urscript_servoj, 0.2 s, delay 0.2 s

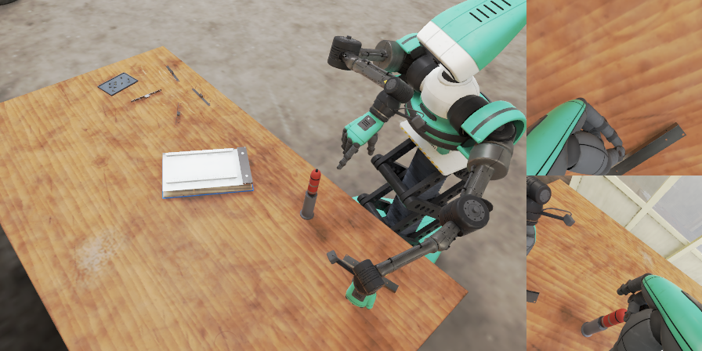R joints 115 5 -77 91 67 -94 73, 483 136 293, 1 0 -100, 98 19 0, 72, tips 15 -12 123, 15 105 124, 6 43 74, -10 40 66, -22 39 60. L joints 82 42 -63 39 79 -104 27, 539 387 48, -70 -44 -56, -47 -30 83, 0, tips 15 -41 124, 16 -53 125, 6 -44 70, -10 -41 62, -21 -40 57. Torso joints 183. Base. Camera 1077 796 1115, -28 -61 -74, -93 36 6
servoj([1.9998, 0.0804, -1.3494, 1.5964, 1.1682, -1.6393, 1.2774]) # right
rq_move(65) # right
set_thumb([0.015, -0.012, 0.123]) # right
set_index([0.015, 0.105, 0.124]) # right
set_middle([0.006, 0.043, 0.074]) # right
set_ring([-0.010, 0.040, 0.066]) # right
set_little([-0.022, 0.039, 0.060]) # right
servoj([1.4378, 0.7246, -1.1004, 0.6762, 1.3800, -1.8210, 0.4795]) # left
rq_move(255) # left
set_thumb([0.015, -0.041, 0.124]) # left
set_index([0.016, -0.053, 0.125]) # left
set_middle([0.006, -0.044, 0.070]) # left
set_ring([-0.010, -0.041, 0.062]) # left
set_little([-0.021, -0.040, 0.057]) # left
set_torso([0.183])
set_base([0.000, 0.000, 0.0000])

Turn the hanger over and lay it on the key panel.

servoj([2.0160, 0.0272, -1.3649, 1.5786, 1.1444, -1.6536, 1.3005]) # right
set_index([0.016, 0.106, 0.124]) # right
set_middle([0.006, 0.043, 0.075]) # right
set_ring([-0.010, 0.040, 0.067]) # right
set_little([-0.021, 0.039, 0.060]) # right
servoj([1.4373, 0.7256, -1.1000, 0.6784, 1.3804, -1.8208, 0.4807]) # left
set_thumb([0.016, -0.042, 0.123]) # left
set_index([0.016, -0.051, 0.124]) # left
